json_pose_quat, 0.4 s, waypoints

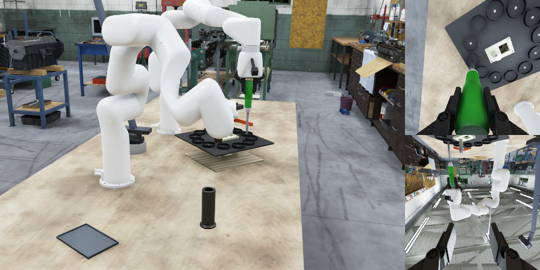R 428 -347 321, -17 99 0, -99 -17 0, 52. L 481 93 294, 1 0 -100, -95 -30 -1, 34. Camera 630 -1581 596, -19 94 -29, 98 21 2
{"right": {"position": [0.428, -0.347, 0.321], "rotation": [0.454, -0.541, 0.456, 0.541], "gripper": 0.052}, "left": {"position": [0.481, 0.093, 0.294], "rotation": [0.005, -0.807, 0.591, -0.003], "gripper": 0.034}}

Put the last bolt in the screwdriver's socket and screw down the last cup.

{"right": {"position": [0.429, -0.347, 0.321]}, "left": {"position": [0.479, 0.095, 0.288], "gripper": 0.000}}
